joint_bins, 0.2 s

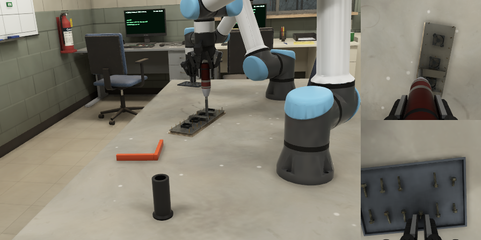R joints -46 26 108 134 91 73, 550 -741 31, -1 -1 -100, 88 -48 0, 8. L joints 37 4 107 110 90 -64, 378 19 211, 0 0 -100, 98 -18 0, 36. Camera 209 1367 463, 19 -93 -31, -98 -18 -5

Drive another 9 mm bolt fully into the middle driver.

128 128 128 128 128 128 27 128 129 130 131 128 128 80
